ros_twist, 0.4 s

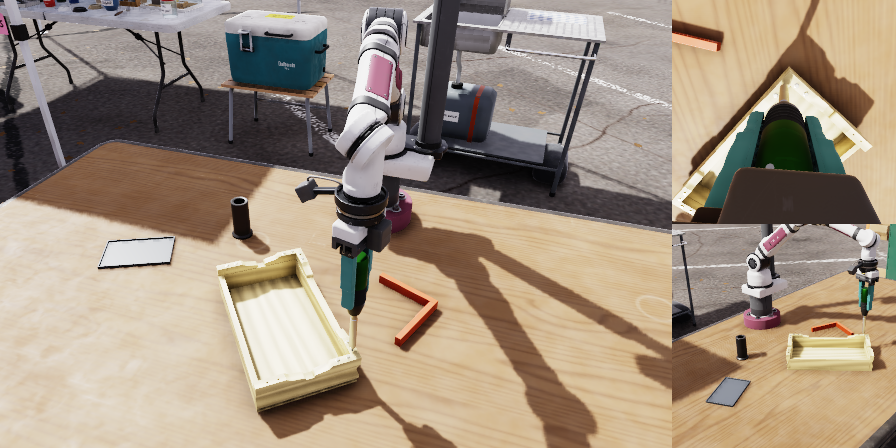R 494 73 185, 0 -1 -100, 97 -25 0, 33. Camera 1044 201 688, -79 -23 -56, -29 96 2

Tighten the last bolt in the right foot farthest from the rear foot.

twist: {linear: {x: 0.000, y: 0.001, z: -0.011}, angular: {x: 0.00, y: 0.00, z: 0.00}}
gripper: {position: 0.000}
